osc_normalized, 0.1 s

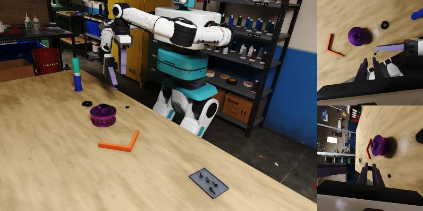R 438 -74 889, 30 87 -40, -13 -38 -92, 16. L 429 -16 982, -1 0 -100, -34 -94 0, 20. Base. Camera 1010 854 1337, -61 -64 -46, -74 67 6

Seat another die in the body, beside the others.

[0.014, 0.048, 0.043, 0.109, -0.040, -0.004, 0.88, 0.000, 0.000, 0.000, 0.000, 0.000, 0.000, 0.69, 0.000, 0.000, 0.000]
